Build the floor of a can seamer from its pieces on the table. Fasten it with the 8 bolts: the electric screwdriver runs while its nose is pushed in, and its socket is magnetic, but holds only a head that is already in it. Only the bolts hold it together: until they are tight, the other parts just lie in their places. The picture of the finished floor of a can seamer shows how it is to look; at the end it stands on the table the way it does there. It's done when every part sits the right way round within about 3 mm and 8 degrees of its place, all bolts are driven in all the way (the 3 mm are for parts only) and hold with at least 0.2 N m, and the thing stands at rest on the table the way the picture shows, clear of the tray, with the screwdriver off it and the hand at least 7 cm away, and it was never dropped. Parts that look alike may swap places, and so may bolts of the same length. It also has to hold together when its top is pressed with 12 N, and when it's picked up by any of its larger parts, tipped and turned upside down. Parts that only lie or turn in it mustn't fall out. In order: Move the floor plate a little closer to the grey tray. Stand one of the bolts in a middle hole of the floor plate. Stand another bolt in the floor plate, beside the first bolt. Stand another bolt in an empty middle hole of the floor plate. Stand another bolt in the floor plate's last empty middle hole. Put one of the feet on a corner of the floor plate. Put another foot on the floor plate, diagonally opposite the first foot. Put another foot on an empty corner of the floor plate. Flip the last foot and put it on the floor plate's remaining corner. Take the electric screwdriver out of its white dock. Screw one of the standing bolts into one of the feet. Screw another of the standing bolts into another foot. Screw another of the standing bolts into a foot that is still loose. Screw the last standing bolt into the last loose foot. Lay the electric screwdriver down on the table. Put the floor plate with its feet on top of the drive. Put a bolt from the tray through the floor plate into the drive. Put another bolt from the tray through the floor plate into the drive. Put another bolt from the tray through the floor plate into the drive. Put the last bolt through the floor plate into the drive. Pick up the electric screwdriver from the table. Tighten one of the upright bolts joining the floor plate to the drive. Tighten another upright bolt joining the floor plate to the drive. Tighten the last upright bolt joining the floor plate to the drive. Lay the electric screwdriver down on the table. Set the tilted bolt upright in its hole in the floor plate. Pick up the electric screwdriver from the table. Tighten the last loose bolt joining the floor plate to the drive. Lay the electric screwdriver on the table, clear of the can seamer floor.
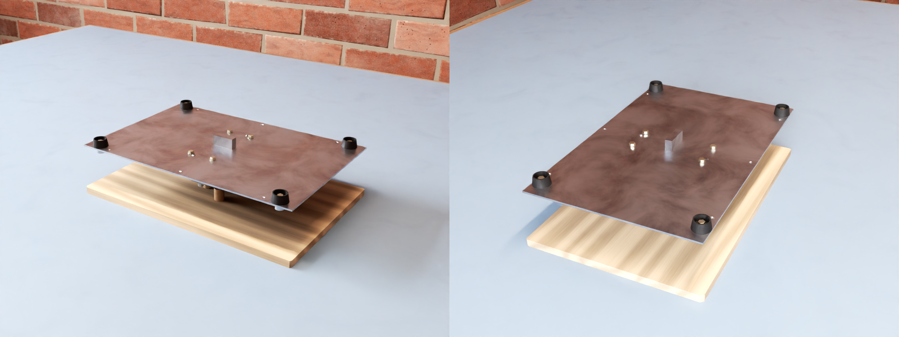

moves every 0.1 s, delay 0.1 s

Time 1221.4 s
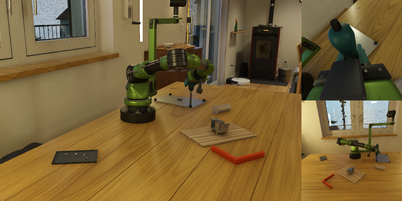C515 R552586673476552582596501528035e527538561

hold
hold
R500503500
hold
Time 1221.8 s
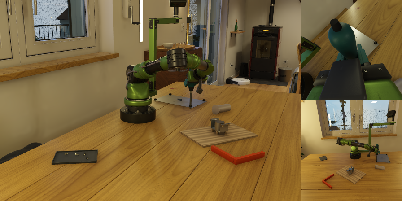C515 R552586673476552582596501528035e527538561

hold
hold
hold
hold
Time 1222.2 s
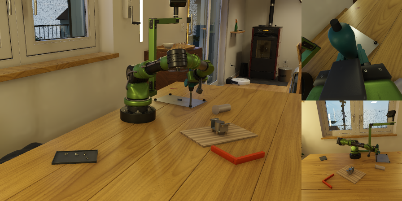C515 R552586673476552582596501528035e527538561

R500503500
hold
hold
hold
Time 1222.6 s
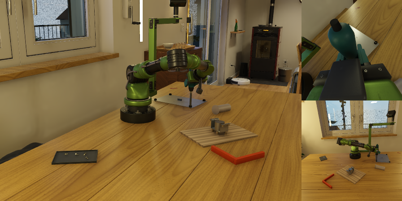C515 R552586673476552582596501528035e527538561

hold
hold
hold
R500503500
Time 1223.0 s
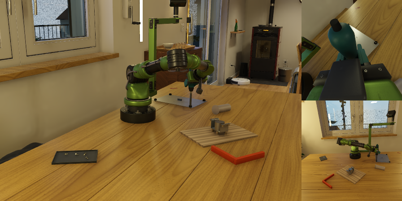C515 R552587673476552582596501528035e527538561

hold
hold
hold
hold
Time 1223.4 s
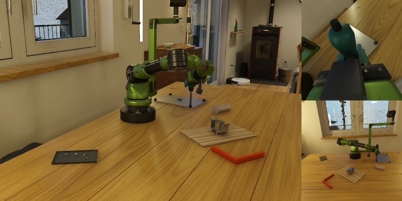C515 R552587673476552582596501528035e527538561

hold
hold
R500500500
R500499500
R500499500
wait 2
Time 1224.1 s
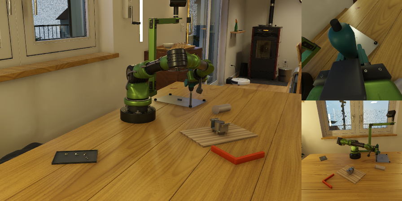C515 R552586673476552582596501528035e527538561

hold
hold
Re499493503
hold
hold
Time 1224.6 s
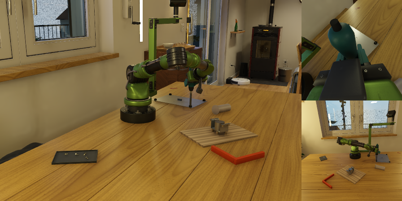C515 R552586673476552582596501528035e527537562

hold
hold
R500501500500499500500
R500501499500497500500
R499500499500496500500
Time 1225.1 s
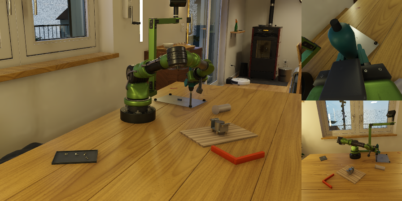C515 R552586673475552581596501529035e527536562

hold
R500499500
R500498500
R500496500
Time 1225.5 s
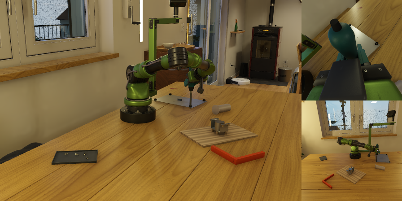C515 R552586673473552581595501532035e528537562

R500494500
R501495500
hold
R500499500
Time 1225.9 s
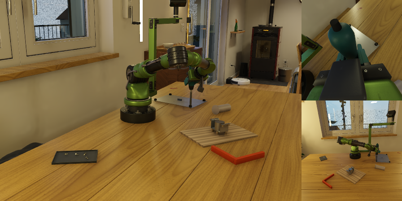C515 R552584673473552581595501532035e527536562

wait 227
R500498500
R500492500
R500486499
R500479497499501499500
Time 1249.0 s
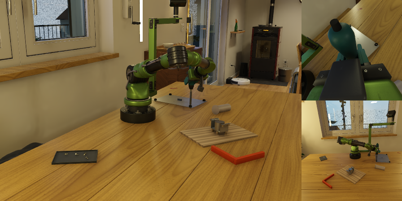C515 R552583673472552581595501532035e527536562

R501474494497501499500
R502480487492504498500
R503490481488507497500
R503497481485508496500
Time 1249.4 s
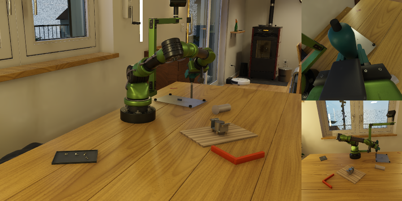C515 R552574670476558578596501529035e521527563

R502499482484507496500
R502499482484506497500
R502499482483506497500
R502499482483507497500
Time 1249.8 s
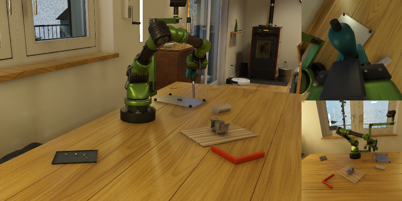C515 R553573661488576564598501518035e509512568

R501500482483507498500
R502502482483507499500
R503503482483506499500e490483521
R502504483484506499500e495488517
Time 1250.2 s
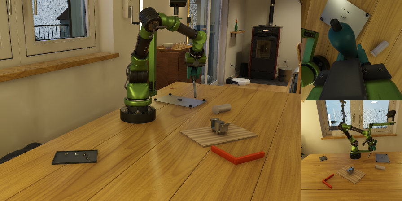C515 R554574653497590542600500507035e500501579

R501506484484507500500e499490516
R500508485483507500500e503490518
R501510485483507500500
R501511486483506501500
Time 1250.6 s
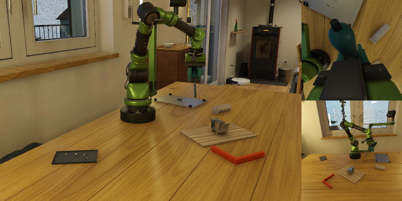C515 R555576646500598518600500496035e499496586

R501512487483506502500
R500513488483507502500
R500513489484507502500e510492536
R501513489484507503500e521500521
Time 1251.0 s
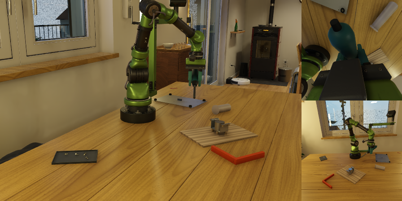C515 R555582640498600492599500486035e501490603

R501514490484506503500
R501515491484506503500
R501515491483507504500
R500515491484507505500
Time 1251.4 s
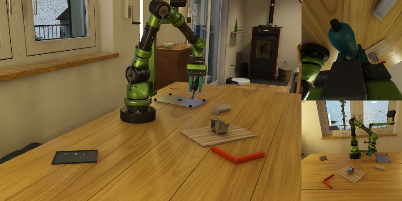C515 R555589635492594468597500476035e513492609

R500515492484506505500
R500515492485506505500
R500516492485506505500
R500516493487506505500
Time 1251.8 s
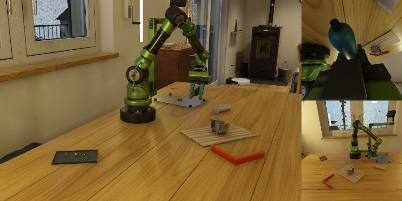C515 R555596631480582447594500466035e530500613

R500517494489506505500
R499518494492505503500
R499518495495503502500
R500515497
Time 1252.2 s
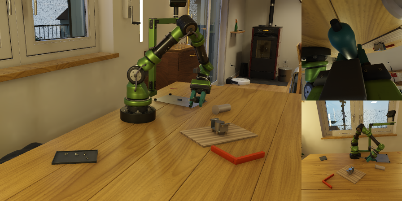C515 R555604628470570436590500457035e542509618

R500511498e508509497
R500505500
hold
hold
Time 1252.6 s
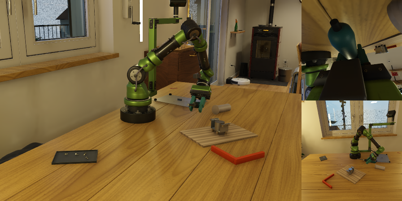C515 R555609627468569435590500457035e546514618

hold
hold
hold
hold
hold
hold
R500500500
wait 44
R500503500
R500507501
R501508501500501500500
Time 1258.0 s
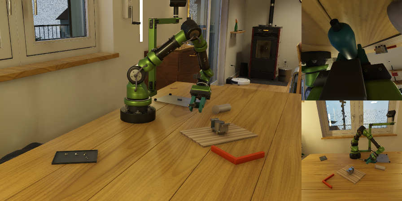C515 R555610627468569435590500457035e546514618

R501507501
R500506501
R500505500
R500503500
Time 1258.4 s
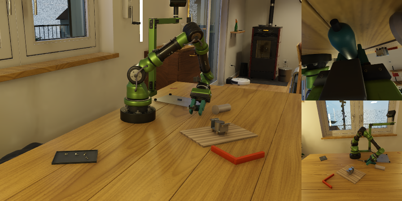C515 R555613627468569435590500456035e548517618

R500502500
hold
R500501500
hold
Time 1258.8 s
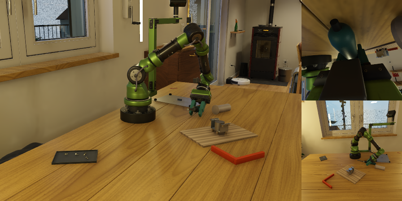C515 R555614627468569435590500456035e549517618

hold
hold
hold
Re491488524
hold
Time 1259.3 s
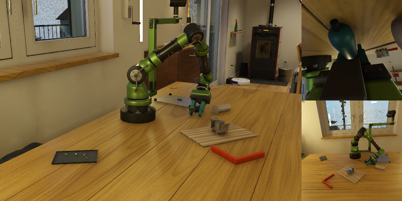C515 R555615627468569435590500456035e549517618

hold
hold
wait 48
R500500501500500500509
hold
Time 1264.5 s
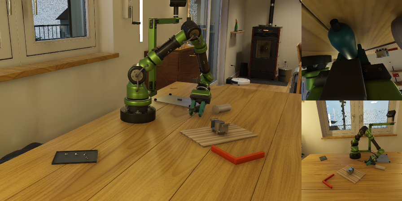C515 R555615627468569435590500456035e546514624

hold
R500500500
R500500500500500500509
hold
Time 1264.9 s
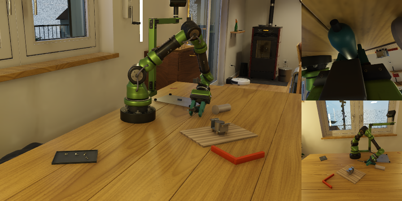C515 R555615627468569435590500456036e546514624

hold
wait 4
Re496496512
hold
hold
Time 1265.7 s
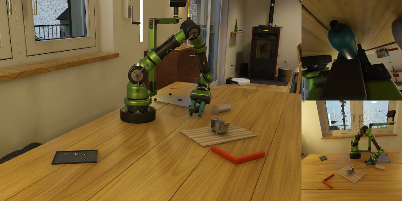C515 R555615627468569435590500456036e546514626

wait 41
R500500500500500500514
R500500500500500500503
hold
hold
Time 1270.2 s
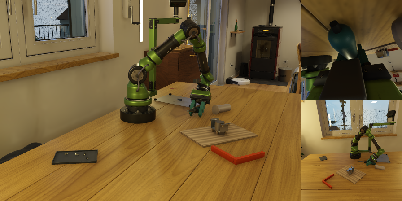C515 R555615627468569435590500456041e545513627

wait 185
R500500500500500500511
R500499500
hold
R500497500
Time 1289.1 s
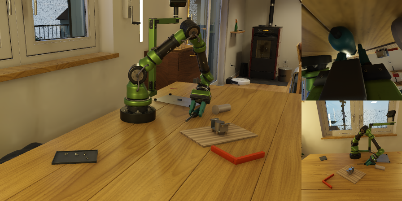C515 R555615627468569435590500456040e545513627

R500494501
R500490501
R500485500500500500508
R502477500
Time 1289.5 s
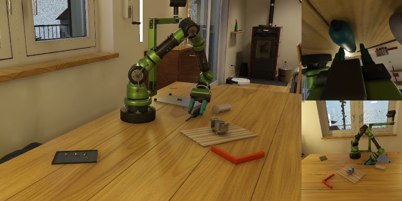C515 R555612627468569435590500456050e544511627

R505470502501502500500
R514468508503505498500
R525469515506509496500
R535474519509512495500
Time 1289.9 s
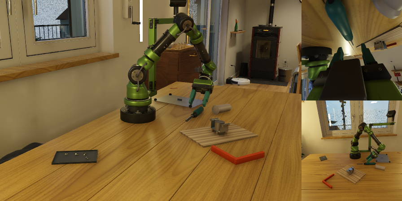C515 R558600629467571438588500453058e537505626

R542481521509513494500
R545492523509513493500
R545504525509513493500
R541513524508513493500
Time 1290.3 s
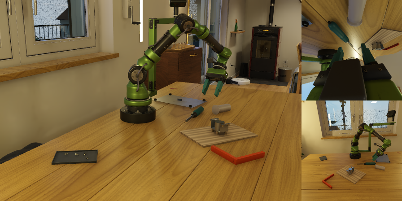C515 R576591639464582456577500437058e540507626

R535518521507511492500
R527520517506509493500
R520520513504507495500
R513518509
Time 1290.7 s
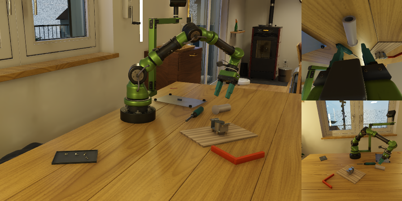C515 R591598648466589471565500424058e549518628

R508516505500501499500
R504511503
hold
hold
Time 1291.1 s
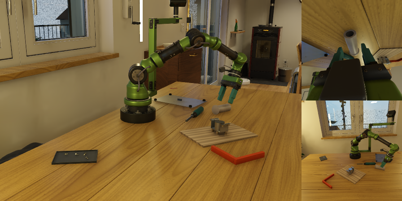C515 R595604651467590473563500422058e552523630

hold
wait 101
R500503499
R500507499
R499510499
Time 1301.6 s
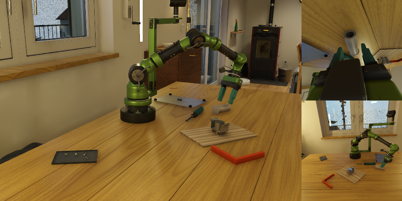C515 R595605651467590473563500422058e552523630

R499512499
R500513499
R500512499501500500500
R500510499
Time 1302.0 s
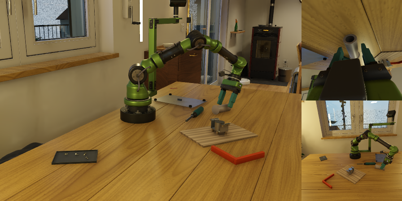C515 R595610650467590473563500422058e554526629

R500508500
R500506500
R500504500
R500502500
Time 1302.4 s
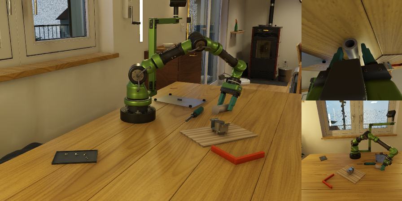C515 R595614650467591474563501422058e555527629

R500501500
R500501500500500500460
R500500500500500500460
R500500500500500500460
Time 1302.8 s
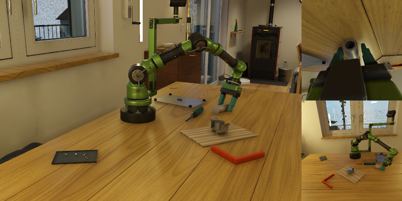C515 R595615650467591474563501422058e555528629

hold
hold
R500500500500500500460
R500500500500500499490
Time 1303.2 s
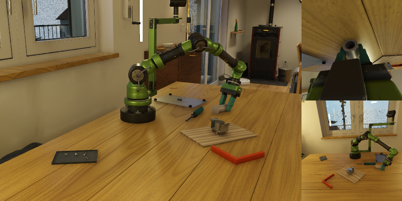C515 R595615650467591474563501422041e555528629

R500500500500500499490
R500500500500500500490
hold
hold
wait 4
